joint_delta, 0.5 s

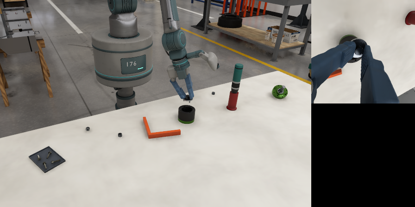R joints -3 46 113 59 16 -14, 572 86 105, 20 25 -95, 60 73 32, 17. Torso joints 255. Base. Camera 1380 -500 635, -77 40 -50, 46 89 1

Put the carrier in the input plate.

R529538440447497595493
